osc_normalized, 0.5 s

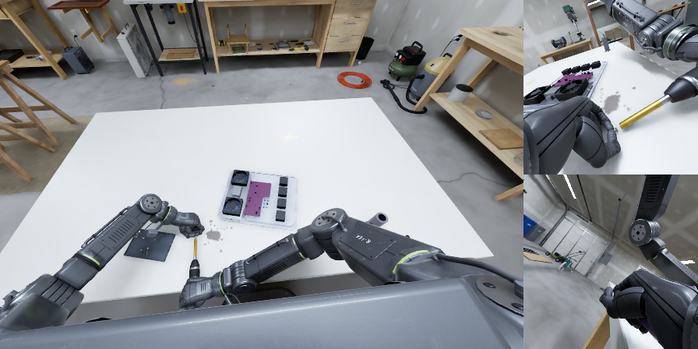R 163 222 774, -20 63 -75, 1 76 65, 0, tips 30 55 85, 17 32 57, 5 30 59, -7 24 57, -18 23 57. L 371 212 757, -38 -10 -92, -24 97 -1, 0, tips 15 -34 89, 16 -45 91, 6 -37 55, -9 -35 49, -18 -35 44. Base. Head -6 54. Camera 125 -6 1453, 58 -6 -81, -10 -99 0

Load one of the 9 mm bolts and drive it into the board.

[0.041, 0.007, -0.017, 0.000, 0.000, 0.000, 1.00, 0.000, 0.000, 0.000, 0.000, 0.000, 0.000, 0.000, 0.000, 0.000, 0.000, 0.000, 0.000, 0.000, 0.000, 0.000, -0.001, 0.000, -0.007, 0.000, 0.000, 0.000, 1.00, 0.000, 0.000, 0.000, 0.000, 0.000, 0.000, 0.000, 0.000, 0.000, 0.000, 0.000, 0.000, 0.000, 0.000, 0.000, 0.000, 0.000, 0.000, 0.000, 0.000]
